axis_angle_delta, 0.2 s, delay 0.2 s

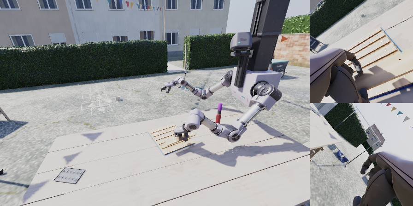R 654 -437 199, 50 -13 -86, 84 30 45, 31, tips 15 15 110, 24 79 111, 5 43 74, -11 40 66, -27 38 60. L 591 239 82, 0 -1 -100, -56 83 0, 19, tips 15 -24 109, 23 -70 109, 5 -45 63, -12 -43 56, -28 -40 51. Base. Camera 775 1042 734, -1 -91 -41, -100 3 -5

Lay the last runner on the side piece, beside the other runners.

right position: 0.3 0.0 0.1; rotation: 0.50 -0.81 0.31 0.2; gripper: 3.2; thumb: 0.0 0.0 0.0; index: 0.0 0.0 0.0; middle: 0.0 0.0 0.0; ring: 0.0 0.0 0.0; little: 0.0 0.0 0.0
left position: 0.3 0.0 0.1; rotation: 0.95 -0.11 -0.30 0.1; gripper: 0.4; thumb: 0.3 -1.5 -0.5; index: -0.1 1.4 -0.6; middle: 0.0 0.0 0.0; ring: 0.0 0.1 0.0; little: 0.0 0.0 0.0
base: 0.2 0.0 -0.1
